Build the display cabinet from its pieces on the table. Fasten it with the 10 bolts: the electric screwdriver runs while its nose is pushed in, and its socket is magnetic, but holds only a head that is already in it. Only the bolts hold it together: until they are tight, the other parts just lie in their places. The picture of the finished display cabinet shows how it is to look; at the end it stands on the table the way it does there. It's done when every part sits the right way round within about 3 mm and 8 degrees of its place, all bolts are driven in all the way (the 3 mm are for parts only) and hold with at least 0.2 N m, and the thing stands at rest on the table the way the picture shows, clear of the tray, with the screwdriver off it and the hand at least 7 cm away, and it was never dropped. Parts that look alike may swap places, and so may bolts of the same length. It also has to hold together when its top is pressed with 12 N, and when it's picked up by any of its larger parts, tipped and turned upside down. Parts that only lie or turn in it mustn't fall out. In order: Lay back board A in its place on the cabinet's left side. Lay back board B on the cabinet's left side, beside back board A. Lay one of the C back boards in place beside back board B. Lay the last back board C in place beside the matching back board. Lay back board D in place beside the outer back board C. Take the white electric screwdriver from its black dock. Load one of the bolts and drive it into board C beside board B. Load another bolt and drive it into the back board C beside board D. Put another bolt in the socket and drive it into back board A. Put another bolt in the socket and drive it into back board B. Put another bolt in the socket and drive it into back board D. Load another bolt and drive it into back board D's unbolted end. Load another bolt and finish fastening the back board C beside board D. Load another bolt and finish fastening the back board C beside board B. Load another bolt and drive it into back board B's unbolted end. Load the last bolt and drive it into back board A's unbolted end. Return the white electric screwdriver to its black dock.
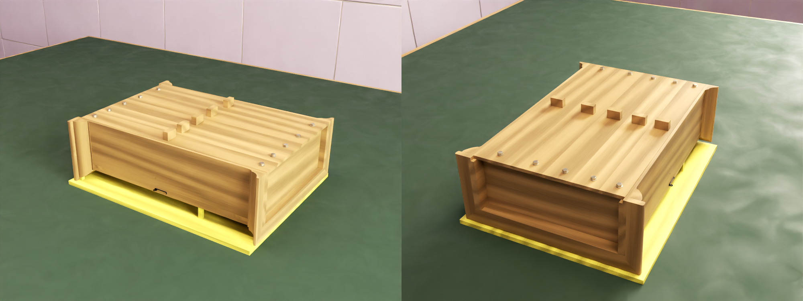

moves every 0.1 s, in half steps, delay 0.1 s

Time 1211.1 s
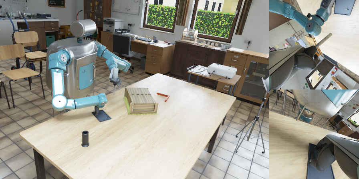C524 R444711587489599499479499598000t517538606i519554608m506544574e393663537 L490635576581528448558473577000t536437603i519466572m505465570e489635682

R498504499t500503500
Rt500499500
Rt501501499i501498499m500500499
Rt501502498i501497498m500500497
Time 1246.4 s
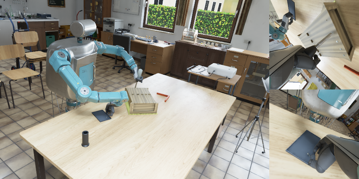C524 R469707581482597481443505582003t517534607i518560608m506543574e429648548 L537660668591542498524453585000t536437603i520465572m505465570e469619752

hold
hold
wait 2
L496494507492500498500
L491488516484500492500
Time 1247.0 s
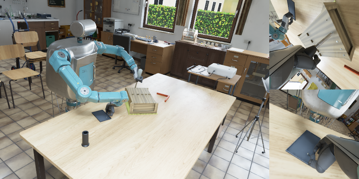C524 R469707581482597481443505582003t517534607i518560608m506543574e429648548 L536660668591542497524453585000t536437603i520466572m505465570e468619753

L486486523477500488500i502490485
L484490524473500487500
L486494525475500487500
L488496523478500489500
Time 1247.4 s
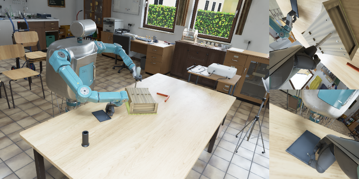C524 R469707581482597481443505582003t517534607i518560608m506543574e429648548 L534657672594532491520467592000t536437603i520465572m505465570e460614760

L491500514487502494500
L494506504
L500510500
L500512500
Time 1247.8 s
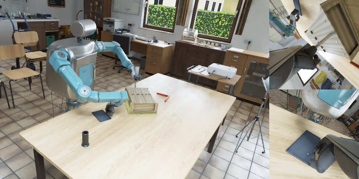C524 R469707581482597481443505582003t517534607i518560608m506543574e429648548 L533657675595527488520473594000t536437603i520465572m505465570e457613761

L501514503
L502514501
hold
hold
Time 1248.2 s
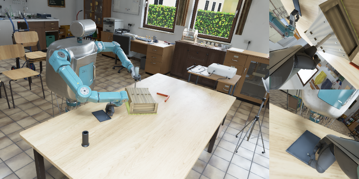C524 R468707581482597481443505582003t517534607i518560608m506543574e429648549 L532659675595528488520473594000t536437603i520466572m505465570e458613761

hold
Lm501492485
hold
hold
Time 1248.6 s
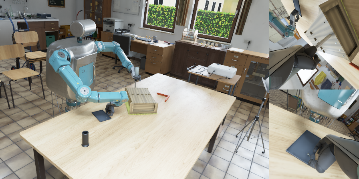C524 R468707581482597481443505582003t517534607i518560608m506543574e429648549 L532659675595528488520473594000t536437603i520466572m505465570e458613761

hold
L500510500
hold
L502508501
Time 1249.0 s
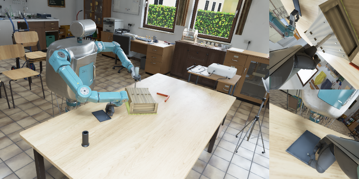C524 R469707581482597481443505582003t517534607i518560608m506543574e429648549 L532659675595528488520473594000t536437603i520466572m505465570e458613761

hold
L503508499
L501510498
hold
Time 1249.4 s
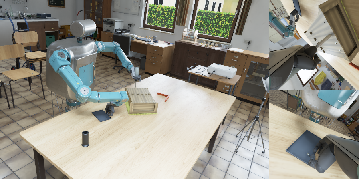C524 R469707581482597481443505582003t517534607i518560608m506543574e429648548 L533659675595528488520473594000t536437603i520465572m505465570e458614761

hold
L502510501
hold
hold
